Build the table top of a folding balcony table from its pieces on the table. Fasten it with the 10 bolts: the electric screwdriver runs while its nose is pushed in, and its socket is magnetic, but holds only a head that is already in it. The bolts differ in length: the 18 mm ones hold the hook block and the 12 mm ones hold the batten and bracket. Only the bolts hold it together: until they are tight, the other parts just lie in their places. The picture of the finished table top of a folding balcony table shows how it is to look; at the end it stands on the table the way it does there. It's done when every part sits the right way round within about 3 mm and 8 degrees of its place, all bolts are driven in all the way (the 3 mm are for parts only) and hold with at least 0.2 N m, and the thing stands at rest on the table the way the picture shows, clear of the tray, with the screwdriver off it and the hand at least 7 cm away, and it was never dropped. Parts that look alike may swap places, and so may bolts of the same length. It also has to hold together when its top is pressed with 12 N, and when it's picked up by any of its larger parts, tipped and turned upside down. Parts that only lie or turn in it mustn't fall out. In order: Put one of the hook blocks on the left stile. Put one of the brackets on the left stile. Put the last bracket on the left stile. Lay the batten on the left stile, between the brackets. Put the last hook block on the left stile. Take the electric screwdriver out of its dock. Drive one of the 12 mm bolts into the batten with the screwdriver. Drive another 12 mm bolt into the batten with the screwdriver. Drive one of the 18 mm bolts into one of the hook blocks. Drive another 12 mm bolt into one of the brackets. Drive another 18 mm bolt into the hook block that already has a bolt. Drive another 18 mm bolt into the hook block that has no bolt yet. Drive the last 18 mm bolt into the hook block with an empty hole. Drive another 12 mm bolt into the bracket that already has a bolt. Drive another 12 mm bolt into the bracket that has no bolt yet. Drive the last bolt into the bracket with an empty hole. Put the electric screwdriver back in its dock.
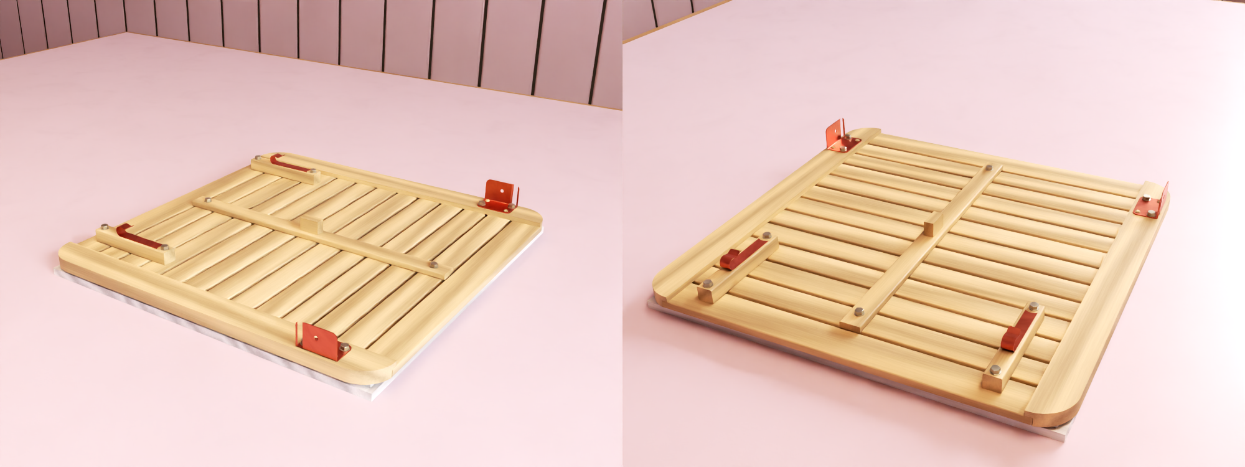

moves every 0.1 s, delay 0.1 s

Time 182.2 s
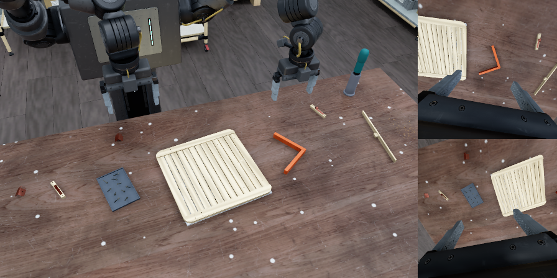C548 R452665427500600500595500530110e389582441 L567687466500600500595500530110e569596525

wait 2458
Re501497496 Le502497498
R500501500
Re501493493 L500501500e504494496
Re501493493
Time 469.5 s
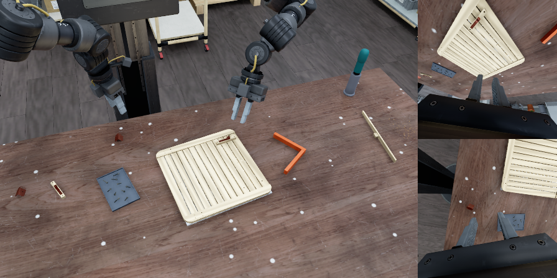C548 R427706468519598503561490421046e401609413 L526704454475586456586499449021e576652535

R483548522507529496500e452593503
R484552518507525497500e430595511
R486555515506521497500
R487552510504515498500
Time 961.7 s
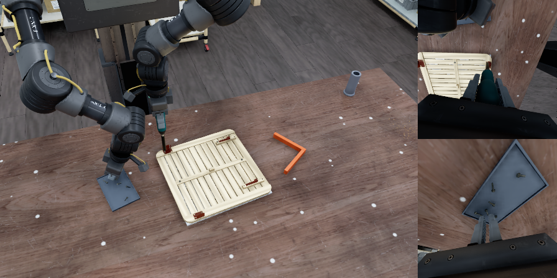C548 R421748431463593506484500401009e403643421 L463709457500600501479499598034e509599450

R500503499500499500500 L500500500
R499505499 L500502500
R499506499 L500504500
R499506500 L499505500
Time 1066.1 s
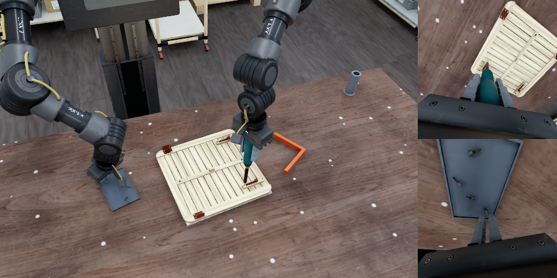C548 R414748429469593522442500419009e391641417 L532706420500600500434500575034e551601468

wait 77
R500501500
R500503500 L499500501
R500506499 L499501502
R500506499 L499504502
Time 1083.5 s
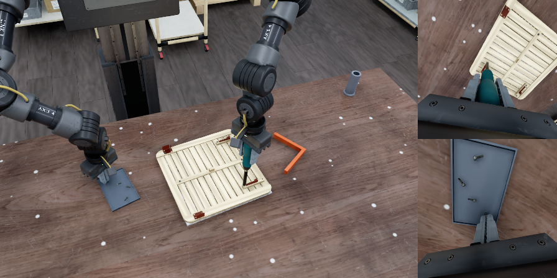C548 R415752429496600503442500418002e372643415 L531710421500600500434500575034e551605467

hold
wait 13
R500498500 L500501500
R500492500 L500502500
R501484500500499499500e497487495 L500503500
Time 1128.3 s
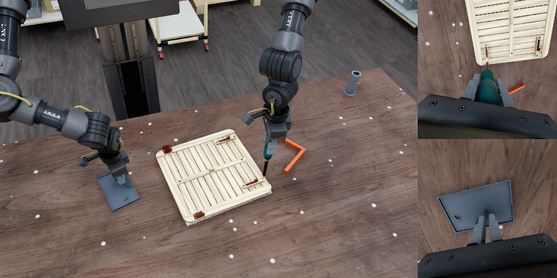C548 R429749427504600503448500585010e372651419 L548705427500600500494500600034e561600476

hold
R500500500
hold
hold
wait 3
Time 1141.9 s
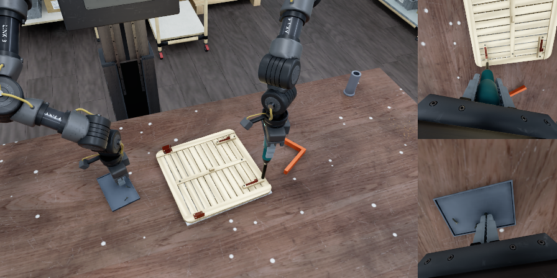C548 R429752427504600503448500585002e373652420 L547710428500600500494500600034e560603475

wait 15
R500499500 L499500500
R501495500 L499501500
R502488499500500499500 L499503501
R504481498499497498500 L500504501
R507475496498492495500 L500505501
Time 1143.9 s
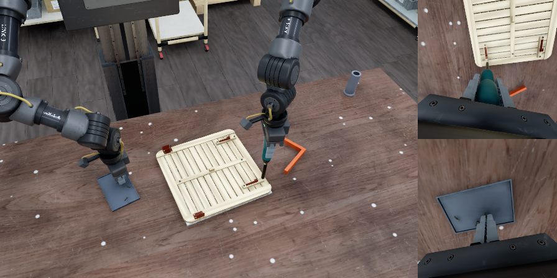C548 R430749427505600502448501585002e372652420 L547710428500600500494500600034e560603475

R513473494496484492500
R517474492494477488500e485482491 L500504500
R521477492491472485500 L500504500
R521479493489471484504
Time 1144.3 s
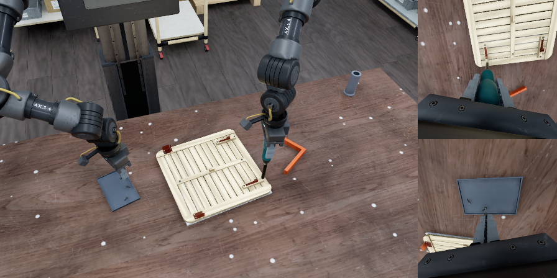C548 R435739425517599499430513570003e369646416 L547711428500600500494500600034e560604475

R521482493487471484500
R520483493485471485500
R520486493483471485500
R521487493481472485500e481500503 L500504500
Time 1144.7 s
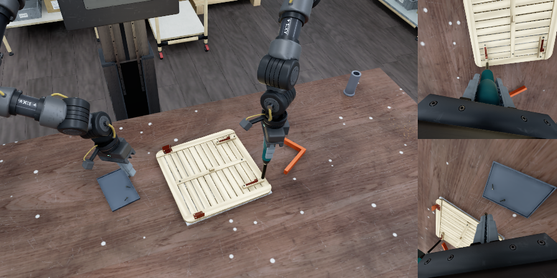C548 R443732422538592492414538535002e360643416 L547711428500600500494500600034e560604475

R520489493479473486500
R521489494478474487500
R520490494477475487500
R520490494475476488500 L500504500
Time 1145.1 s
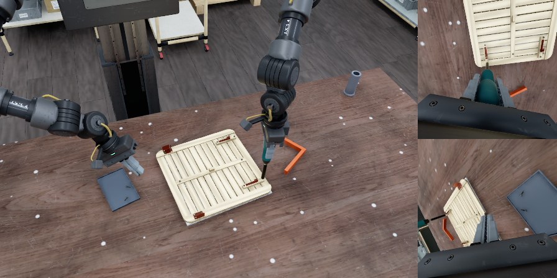C548 R451727420560579485420558485002e353644417 L547711428500600500494500600034e560604475

R519490493473477488500
R520491494472478488500 L500504501
R521491494471480489500e501513507
R522491495470482489500 L500504500
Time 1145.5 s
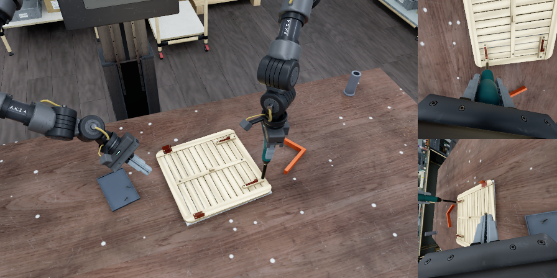C548 R458723417574564480437557448002e351647419 L547711428500600500494500600034e560604475

R523490495469483490500 L500504500
R522491495468485490500
R524490495467486491500 L500504500
R525490495467488491500e520517507
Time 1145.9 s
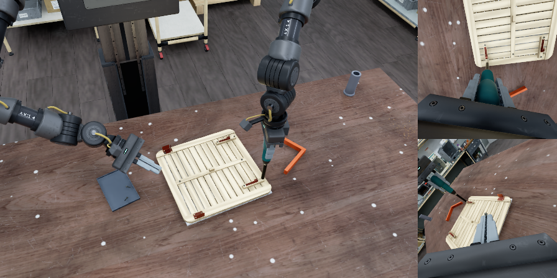C548 R466719416586544475458535416002e354653422 L547711428500600500494500600034e560604475

R526490495471491492500 L500505500
R525492497476494494500
R522493498483496496500
R517494499490498497500
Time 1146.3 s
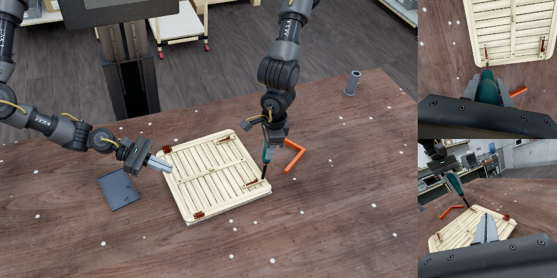C548 R477715414593525472471503404002e364659425 L547712428500600500494500600034e560605475

R510497499495499499500
hold
R501500499500500500500
hold
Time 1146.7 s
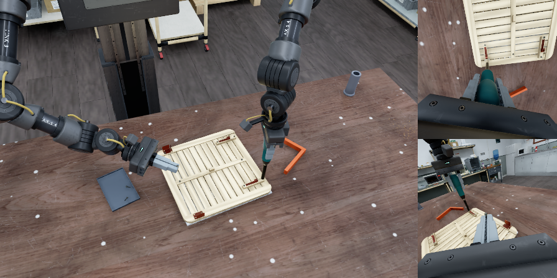C548 R479715414593523472472499404002e366660425 L547712428500600500494500600034e560605475

hold
L500504501
hold
L500504500
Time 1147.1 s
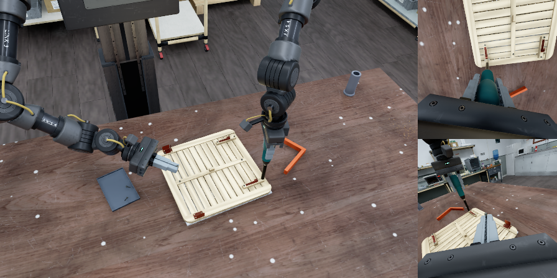C548 R479715414593523472472500404002e366660425 L547712428500600500494500600034e560605475

hold
hold
hold
hold
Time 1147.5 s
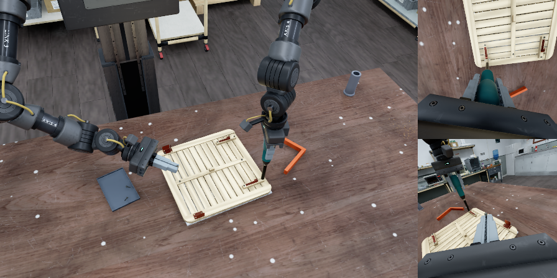C548 R479715414593523472472500404002e366660425 L547712428500600500494500600034e560605475

L500504501
hold
hold
L500504500
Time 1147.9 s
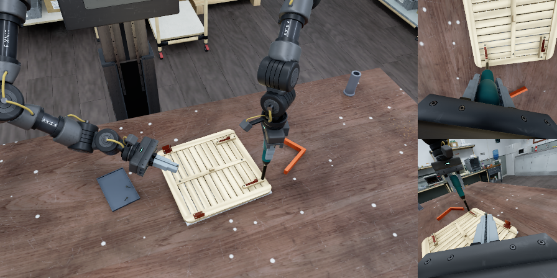C548 R479715414593523472472500404002e366660425 L547712428500600500494500600034e560605475

hold
L500504501
hold
hold
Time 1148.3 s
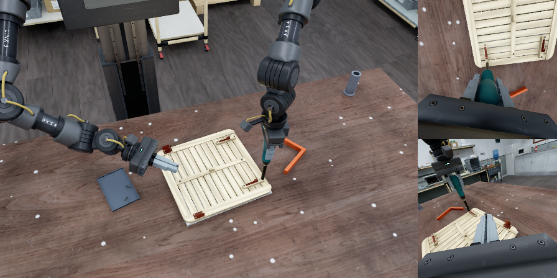C548 R479715414593523472472500404002e366660425 L547712428500600500494500600034e560605475

hold
hold
hold
hold
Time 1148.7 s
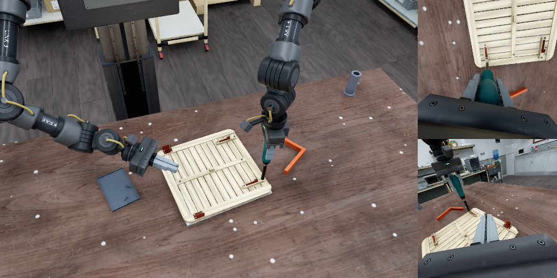C548 R479715414593523472472500404002e366660425 L547712428500600500493500600034e560605475

hold
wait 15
L500503500500499500500
L500501500500497500500
L500498501500496500500
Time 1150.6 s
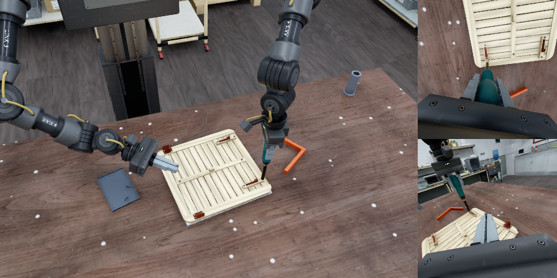C548 R479715414593523472472500404002e366660425 L547712428500600500493500600034e560605475

L500494501500497500500
L500492501
hold
hold
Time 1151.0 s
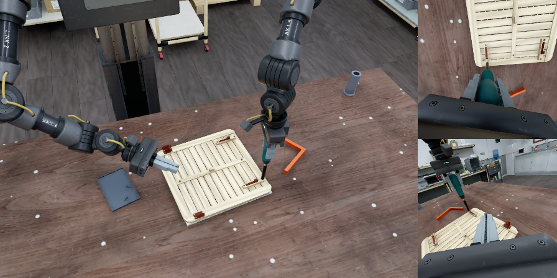C548 R480715414593523472472500404002e366660425 L547711428500600500489500599034e560604476

L499498501
hold
hold
hold
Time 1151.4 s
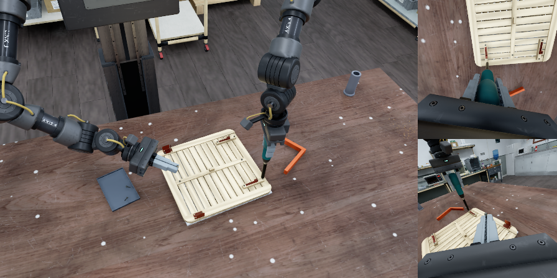C548 R479715414593523472472500404002e366660425 L547710428500600500489500599034e560603476

hold
hold
hold
hold
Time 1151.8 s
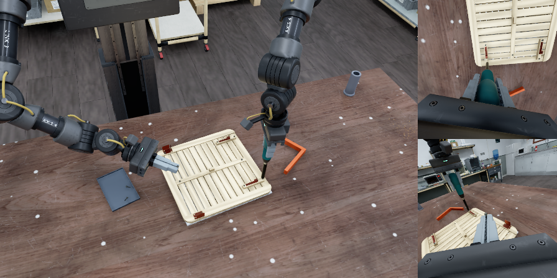C548 R479715414593523472472500404002e366660425 L547710428500600500489500599034e560603476

hold
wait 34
L500495500
L500489500
L498478500500499500500
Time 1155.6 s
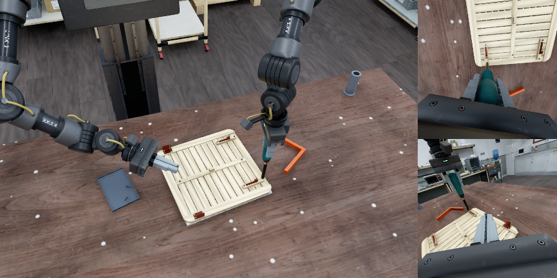C548 R479715414593523472472500404002e366660425 L547710428500600500489500599034e560603476

L495470500500497500500
L489462498500493500500
L481459497500487500500
L472458495500480500500
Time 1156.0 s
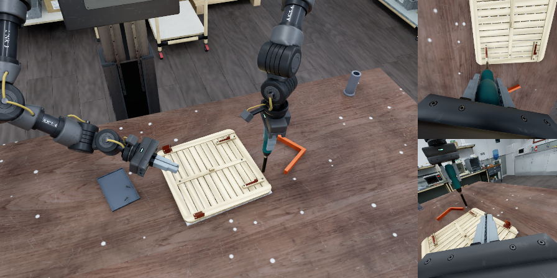C548 R480715414593523472472500404002e366660425 L545698428500600500483500599034e561595477

L465458494500474500500
L460461493500469500500
L459466492500467500500
L456469491500466501500
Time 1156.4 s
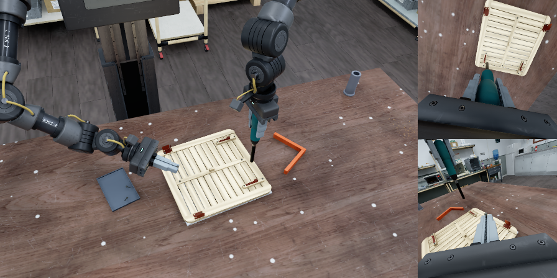C548 R479715414593523472472500404002e366660425 L534684426500600500455500589034e558589475

L456473492500466501500e477484484
L455476493500466500500e473480484
L456479493500466500500e470480484
L456483492500466500500e468482484
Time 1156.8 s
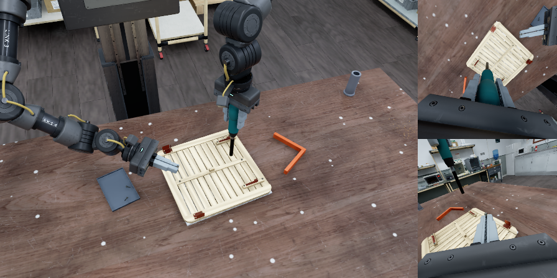C548 R480715414593523472472500404002e366660425 L517674422500600500421500561034e550583469

L456484490500466500500
L456487489500466500500e467491483
L456489489500466501500e465491485
L457492490500467500500
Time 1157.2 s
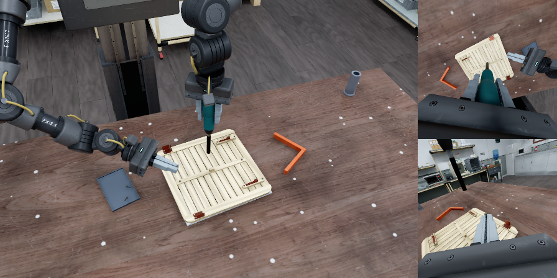C548 R479715414593523472472500404002e366660425 L500668419500600500402500520034e537578463

L459494492500469500500e467497487
L465499494500473500500e472498489
L472504496499477500500
L481510498500484500500
